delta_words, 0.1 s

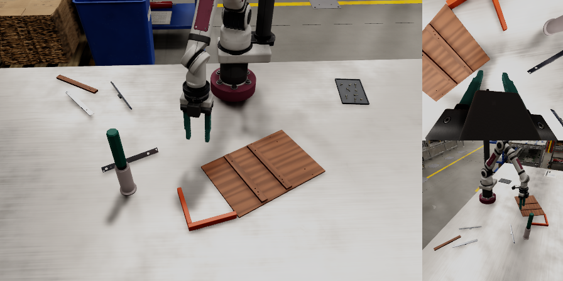R -40 715 710, 0 100 -7, -98 1 21, 44. Camera 1591, 0 72 70, 100 0 0

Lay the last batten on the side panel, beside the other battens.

R left 50 up 5 away 21 cw 12
